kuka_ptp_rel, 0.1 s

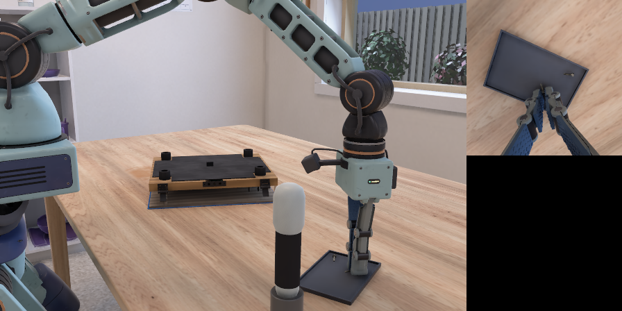R joints 17 62 -35 81 41 50 141, 484 -364 23, 0 0 -100, 43 90 0, 6. Torso joints 347. Base. Camera -43 -867 375, 48 84 -24, 87 -50 -1

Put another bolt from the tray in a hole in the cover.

PTP_REL {A1 -0.06, A2 -0.22, A3 -0.09, A4 0.07, A5 -0.08, A6 0.16, A7 0.02}
GRIP(0.2)
